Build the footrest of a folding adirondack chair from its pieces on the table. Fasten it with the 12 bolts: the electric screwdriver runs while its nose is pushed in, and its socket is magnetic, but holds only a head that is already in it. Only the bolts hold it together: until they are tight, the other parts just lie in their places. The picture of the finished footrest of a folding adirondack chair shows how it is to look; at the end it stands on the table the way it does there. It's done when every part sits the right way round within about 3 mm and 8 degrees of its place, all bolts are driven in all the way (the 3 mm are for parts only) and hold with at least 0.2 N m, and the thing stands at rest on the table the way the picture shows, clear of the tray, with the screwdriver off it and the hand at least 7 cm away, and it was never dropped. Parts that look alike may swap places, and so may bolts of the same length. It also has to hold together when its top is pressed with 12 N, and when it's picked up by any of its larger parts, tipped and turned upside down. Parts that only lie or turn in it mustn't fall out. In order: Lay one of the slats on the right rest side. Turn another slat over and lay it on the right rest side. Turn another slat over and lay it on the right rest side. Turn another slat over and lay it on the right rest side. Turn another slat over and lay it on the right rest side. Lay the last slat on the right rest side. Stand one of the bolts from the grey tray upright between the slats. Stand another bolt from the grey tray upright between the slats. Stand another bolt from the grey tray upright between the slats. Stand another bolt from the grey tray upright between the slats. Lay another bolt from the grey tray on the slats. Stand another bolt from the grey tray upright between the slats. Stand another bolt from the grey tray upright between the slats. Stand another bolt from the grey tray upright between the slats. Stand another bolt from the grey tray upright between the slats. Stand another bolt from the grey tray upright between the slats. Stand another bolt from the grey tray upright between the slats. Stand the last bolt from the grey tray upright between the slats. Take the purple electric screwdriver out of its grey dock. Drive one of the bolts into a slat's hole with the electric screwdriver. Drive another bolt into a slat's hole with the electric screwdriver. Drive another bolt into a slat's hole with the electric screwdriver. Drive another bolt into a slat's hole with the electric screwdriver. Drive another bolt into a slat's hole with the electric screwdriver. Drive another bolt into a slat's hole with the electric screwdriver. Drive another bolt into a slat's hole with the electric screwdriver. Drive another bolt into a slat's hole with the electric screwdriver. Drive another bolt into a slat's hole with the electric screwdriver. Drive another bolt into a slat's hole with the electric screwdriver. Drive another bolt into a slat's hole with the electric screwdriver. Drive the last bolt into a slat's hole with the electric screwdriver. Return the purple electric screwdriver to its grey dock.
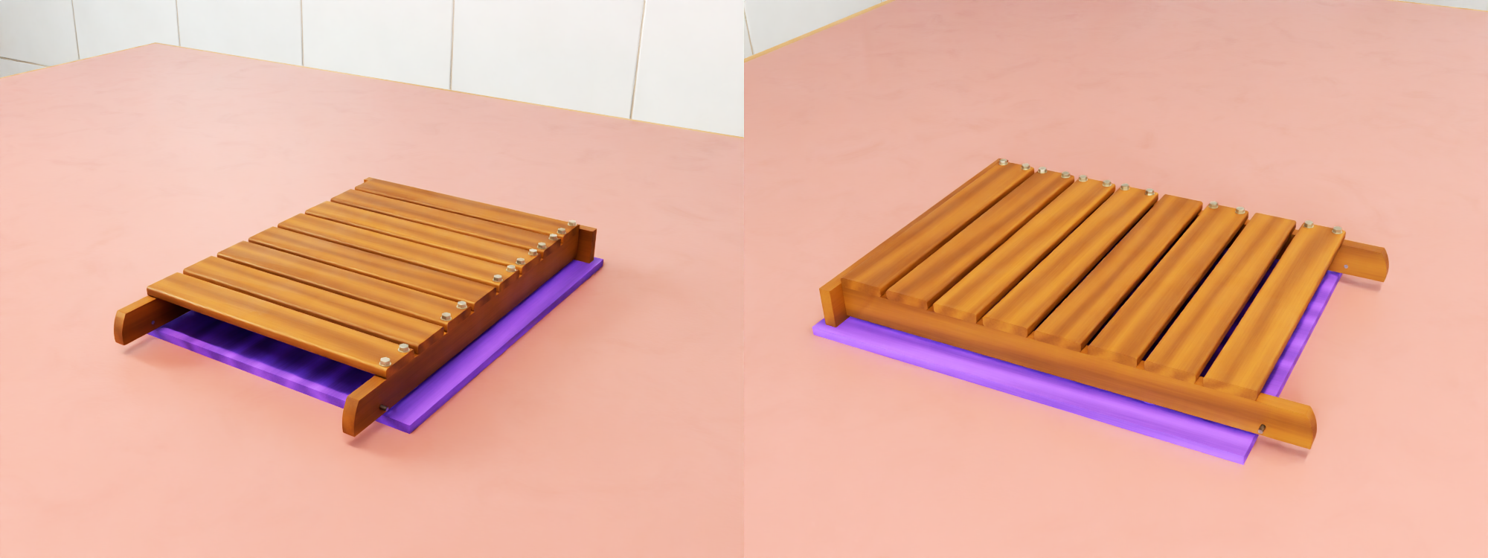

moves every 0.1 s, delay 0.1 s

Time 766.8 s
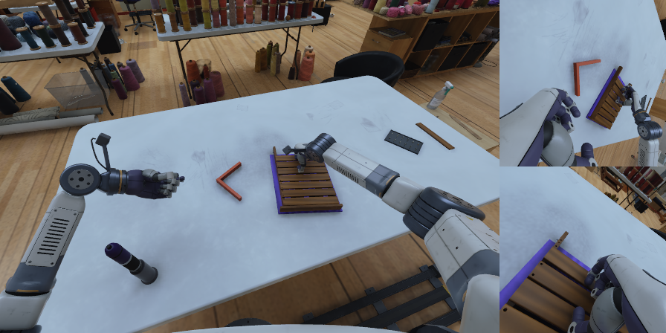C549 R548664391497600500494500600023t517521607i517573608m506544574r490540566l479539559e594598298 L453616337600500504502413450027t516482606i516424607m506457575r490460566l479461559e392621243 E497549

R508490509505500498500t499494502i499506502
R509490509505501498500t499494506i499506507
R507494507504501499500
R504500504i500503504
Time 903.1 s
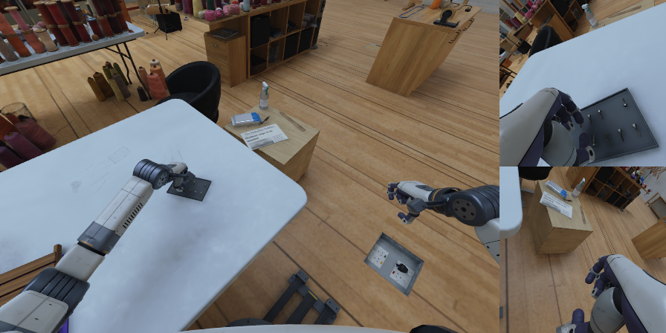C549 R607641327500600500495500600027t516518607i516576607m506544575r490540566l479539559e625601222 L436666368501600502489502401007t518468606i518437608m506456574r490460566l479461559e402621265 E497549

L501502506500525500500
L502502506501525500500
L501502506501525500500
L502502506501525499500t500501500
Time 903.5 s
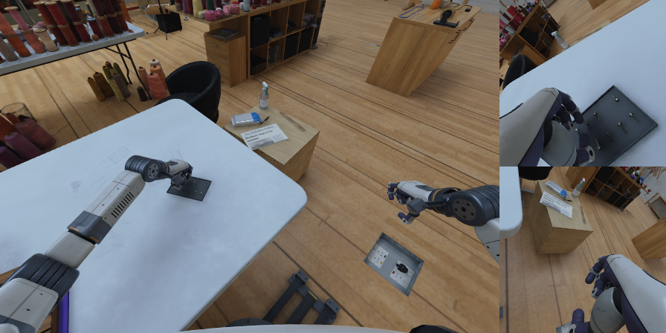C549 R607641327500600500496500600027t516518607i516576607m506544575r490540566l479539559e625601222 L436667370502600502456502410007t518469606i518437608m506456574r490460566l479461559e398615270 E497549

L502502506500525499500
L503502506500525500500
L503502505500524500500
L502502505501522500500
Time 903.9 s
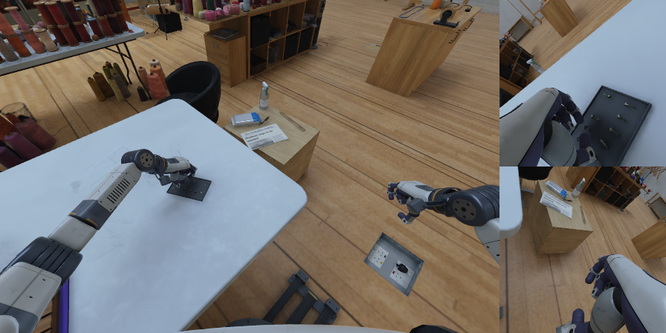C549 R607641327500600500496500600027t516518607i516576607m506544575r490540566l479539559e625601222 L437667373503600502426503433008t518469606i518437608m506456574r490460566l479461559e400610280 E497549

L502502504501518500500
L501504503500514500500
L500507501500508500500
L500510500500504500500
